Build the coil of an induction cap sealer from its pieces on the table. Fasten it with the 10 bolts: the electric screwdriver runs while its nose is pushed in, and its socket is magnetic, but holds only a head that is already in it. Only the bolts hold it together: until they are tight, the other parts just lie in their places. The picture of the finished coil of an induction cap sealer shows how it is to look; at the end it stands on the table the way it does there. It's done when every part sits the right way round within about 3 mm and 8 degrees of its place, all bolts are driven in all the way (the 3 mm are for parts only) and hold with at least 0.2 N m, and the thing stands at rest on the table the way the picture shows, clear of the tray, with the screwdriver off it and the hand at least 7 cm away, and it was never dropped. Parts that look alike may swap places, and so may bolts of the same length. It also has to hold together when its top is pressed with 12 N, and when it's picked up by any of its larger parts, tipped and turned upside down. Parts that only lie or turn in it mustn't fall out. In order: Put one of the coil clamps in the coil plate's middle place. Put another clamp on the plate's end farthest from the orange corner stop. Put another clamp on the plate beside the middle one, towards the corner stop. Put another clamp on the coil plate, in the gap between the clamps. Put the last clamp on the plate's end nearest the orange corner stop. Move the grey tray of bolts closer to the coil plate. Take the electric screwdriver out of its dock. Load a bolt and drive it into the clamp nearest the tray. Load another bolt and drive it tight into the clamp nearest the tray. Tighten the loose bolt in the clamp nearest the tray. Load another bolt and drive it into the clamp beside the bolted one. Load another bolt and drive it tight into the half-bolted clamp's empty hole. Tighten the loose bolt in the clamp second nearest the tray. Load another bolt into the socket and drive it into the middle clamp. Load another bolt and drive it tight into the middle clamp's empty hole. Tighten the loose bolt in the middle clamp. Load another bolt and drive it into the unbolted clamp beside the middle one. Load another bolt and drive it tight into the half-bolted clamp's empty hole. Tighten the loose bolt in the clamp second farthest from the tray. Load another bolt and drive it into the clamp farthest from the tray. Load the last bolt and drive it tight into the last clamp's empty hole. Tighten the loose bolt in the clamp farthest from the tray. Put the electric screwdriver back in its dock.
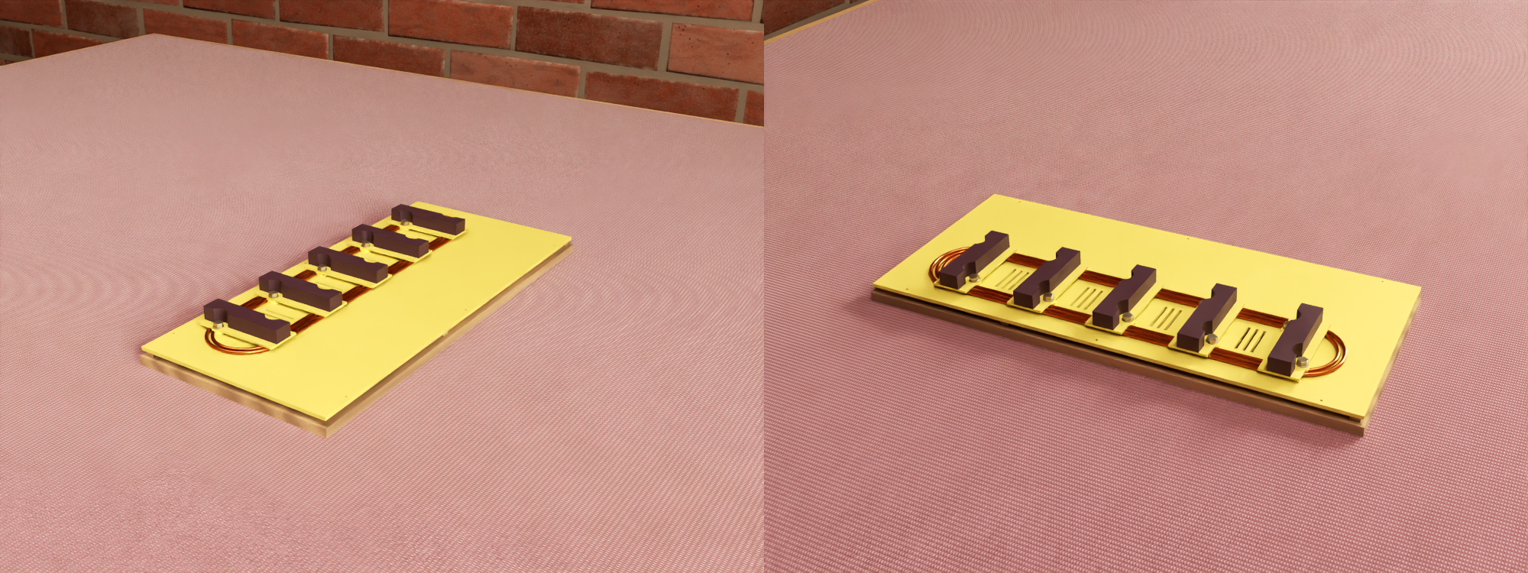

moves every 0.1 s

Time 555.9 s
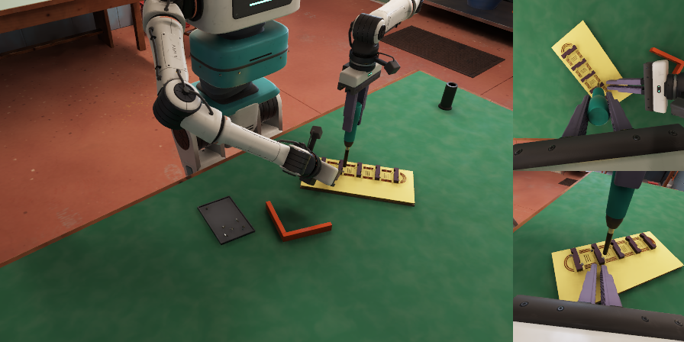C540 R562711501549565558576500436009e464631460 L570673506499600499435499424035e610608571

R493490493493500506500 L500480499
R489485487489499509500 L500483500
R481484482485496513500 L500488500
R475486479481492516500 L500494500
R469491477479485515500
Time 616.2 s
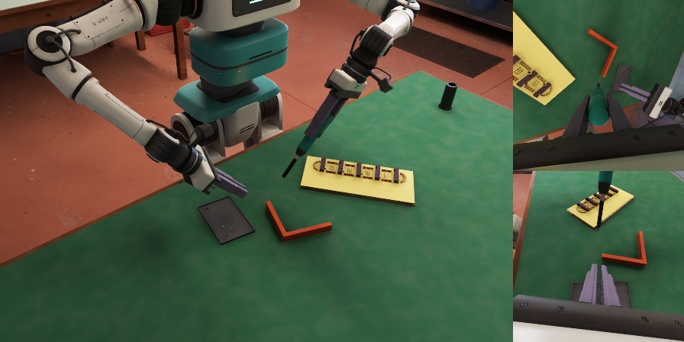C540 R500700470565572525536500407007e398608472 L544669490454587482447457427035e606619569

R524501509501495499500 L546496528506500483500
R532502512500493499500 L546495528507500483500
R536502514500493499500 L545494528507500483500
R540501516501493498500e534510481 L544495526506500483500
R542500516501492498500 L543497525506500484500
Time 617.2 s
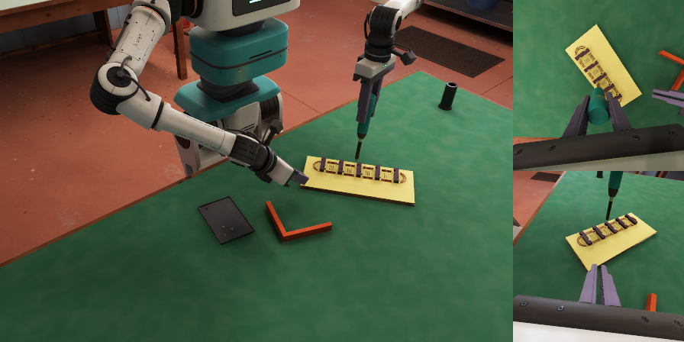C540 R541702486558568545561501421007e434620457 L580672512499600499436499424035e614606580

R542502515501492499500 L501506500
R542502515500493498500 L499503500500500499500
R542501515500493498500e545510503
R540501515501492499500 Le500496500
R537502514501493499500
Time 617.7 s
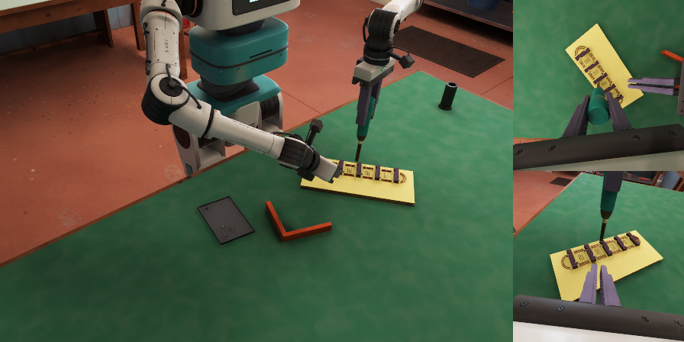C540 R564702495552565555573501431007e459627458 L580673512500600500435499424035e613606580

R531506512500495499500 L500499500
R524510509500496499500
R516510505500497499500
R509513504
R505512502
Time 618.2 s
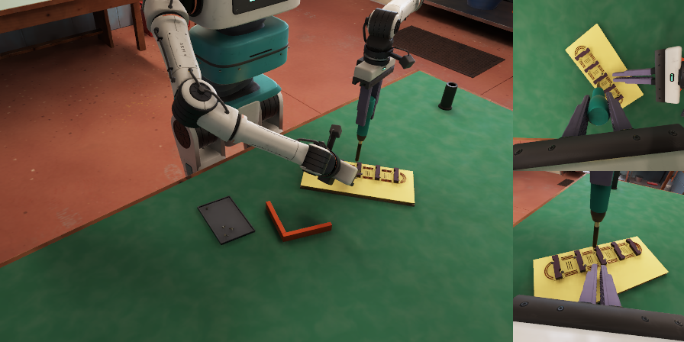C540 R574708499549565559577500436007e473633465 L580673512499600500435499424035e613606580

R502511501
R500508500
R500505500
R500504500
R500504500
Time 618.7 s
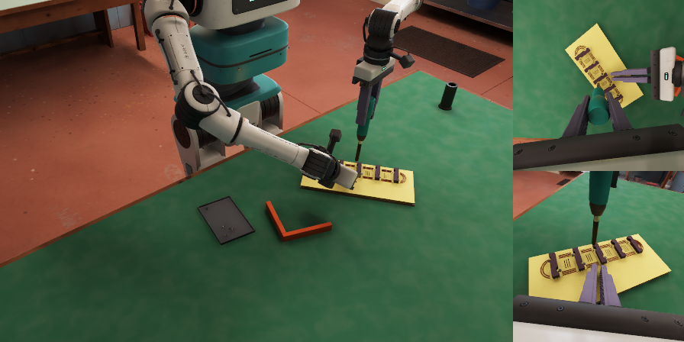C540 R574711499549564559577500436007e474635466 L580673512499600499435499424035e613606580

hold
hold
R498504500
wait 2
R498502500 L500497500
hold
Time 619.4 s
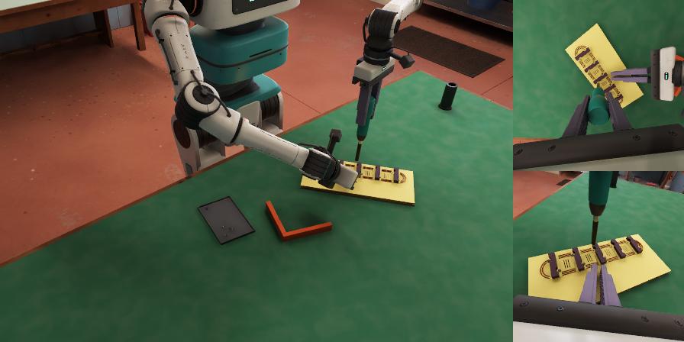C540 R574711499549564559577500436007e474635466 L580673512499600500435499424035e613606580

hold
hold
hold
hold
hold
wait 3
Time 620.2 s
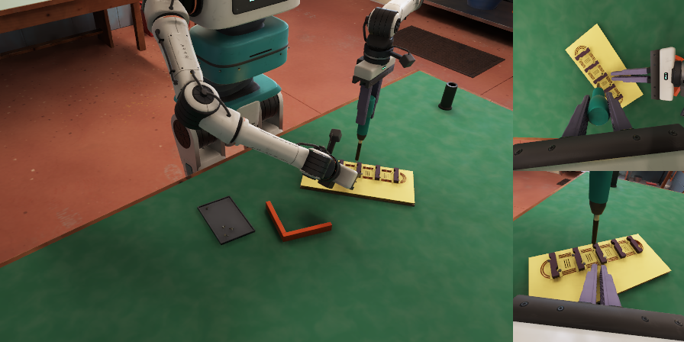C540 R574711499549564558577500436007e474635466 L580672512499600499435499424035e613605580

hold
hold
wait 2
L500500500
L501501500
L501502499
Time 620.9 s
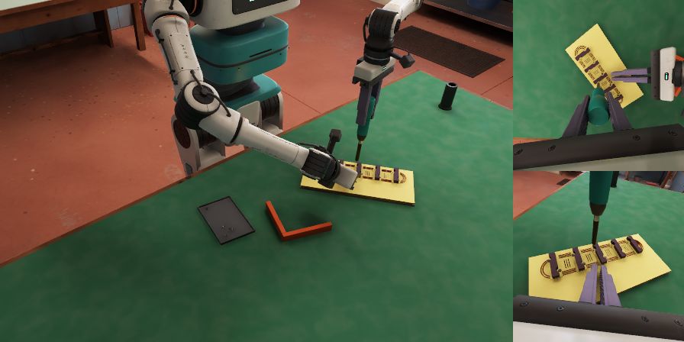C540 R574711499549564558577500436007e474635466 L580673512499600499435499424035e613606580

L500503499
L500505500
L500505500
L500505500
L500504500
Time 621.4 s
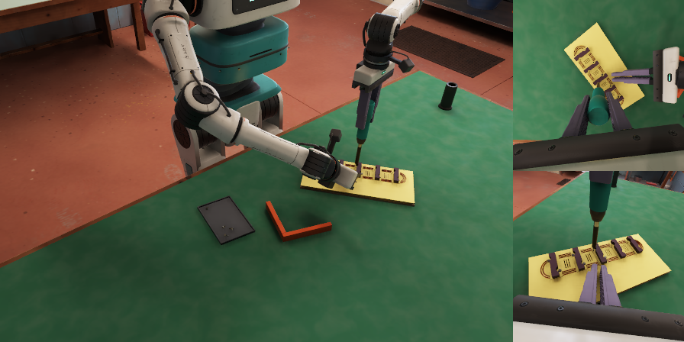C540 R574711499549564558577500436007e474635466 L580676512499600499435499424035e613607580

L500504500
hold
L500502500
hold
L500501500
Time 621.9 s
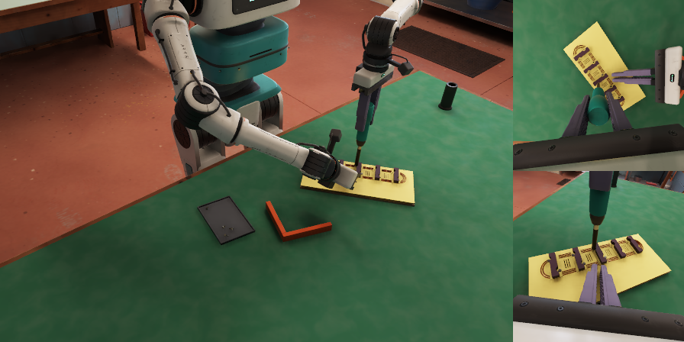C540 R574711499549564558577500436007e474635466 L580677512499600499435499424035e613608580

hold
hold
hold
hold
hold
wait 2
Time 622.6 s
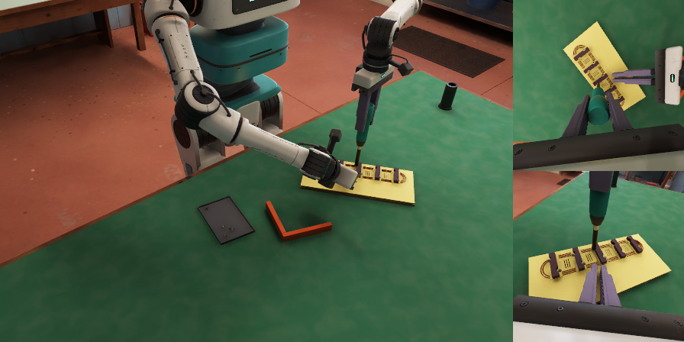C540 R574711499549564558577500436007e474635466 L580678512499600499435499424035e613608580

hold
L500500499
L500501499
L500501500
hold
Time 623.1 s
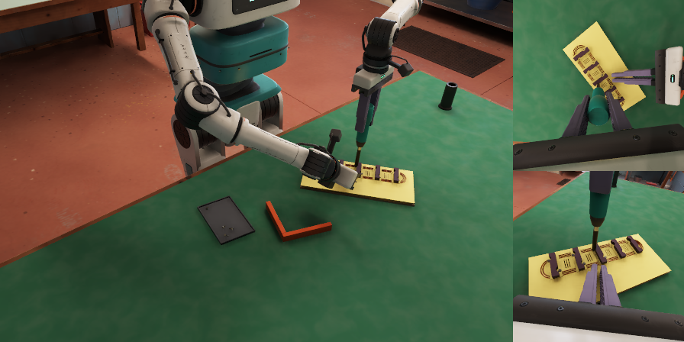C540 R574711499549564558577500436007e474635466 L580678512499600500435499424035e613608580

L501500500
hold
L502500500
L502500500
hold
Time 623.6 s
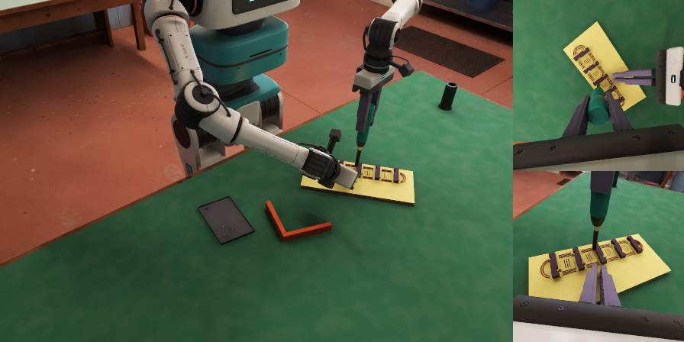C540 R574711499549564558577500436007e474635466 L580678512499600500435499424035e613608580

hold
L499500500
hold
hold
L500500500
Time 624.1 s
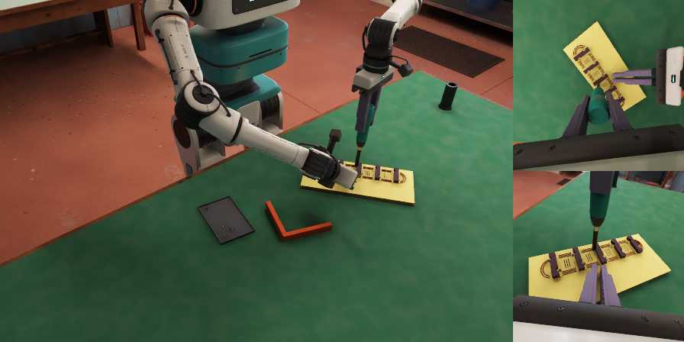C540 R574711499549564558577500436007e474635466 L580678512499600500435499424035e613608580

hold
hold
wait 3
L500501500
hold
L500503500
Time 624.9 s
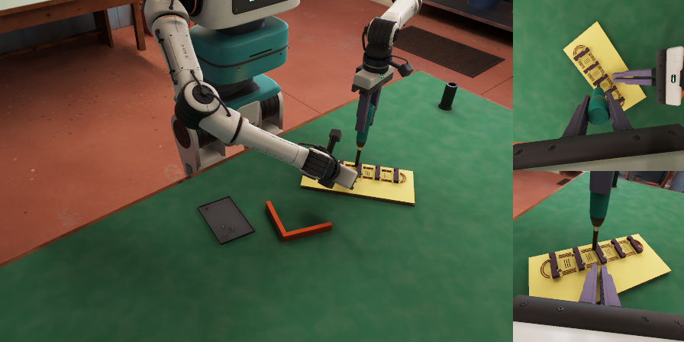C540 R574711499549564558577500436007e474635466 L580678512499600499435499424035e613608580

L500504500
L500504500
L500504500
hold
hold
